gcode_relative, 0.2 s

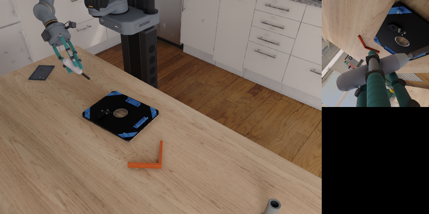R 593 353 996, 13 80 -59, -15 -57 -81, 45. Base. Camera 1112 1354 1651, -56 -53 -64, -68 73 0

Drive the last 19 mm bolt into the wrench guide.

G91 G1 X12.1 Y-44.5 Z-0.7 A-2.5 B4.2 C-6.6 S30.3
